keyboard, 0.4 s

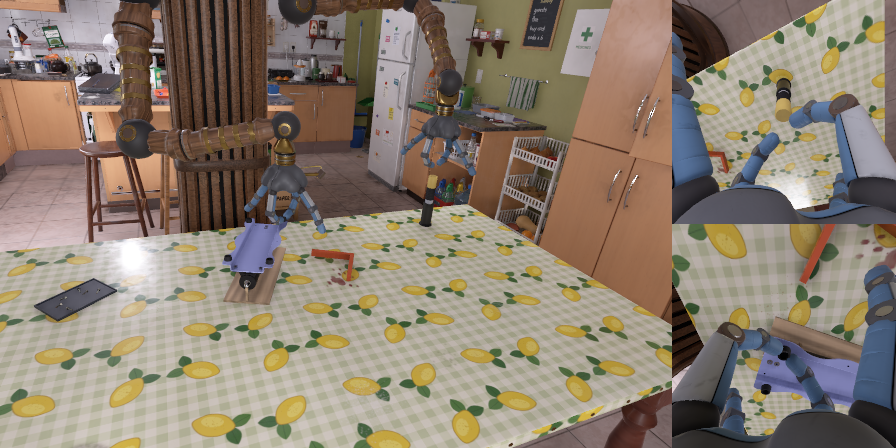R -126 522 1141, -1 100 1, -45 0 -89, 14, tips 0 -16 163, 131 0 168, 0 17 163, -132 0 169. L 377 407 1424, 0 100 0, 73 0 68, 28, tips 0 24 163, 146 0 158, 0 -24 163, -146 0 158. Base. Camera 1394, 3 42 91, 100 -6 0

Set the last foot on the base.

R> a1 f6 x14 L> x1
